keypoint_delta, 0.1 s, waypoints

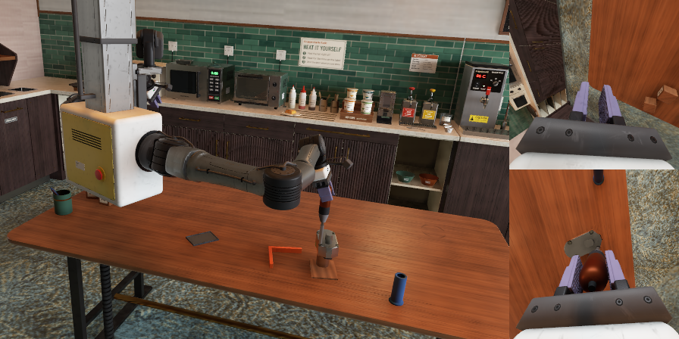R 276 543 1344, 37 92 -11, -28 0 -96, 36. L -440 398 2019, 22 82 53, -31 57 -76, 20. Base. Camera 867, 2 33 94, 100 -6 0

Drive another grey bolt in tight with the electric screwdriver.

R500506501498500488502500508 L500500501500501499501502499 B500500500
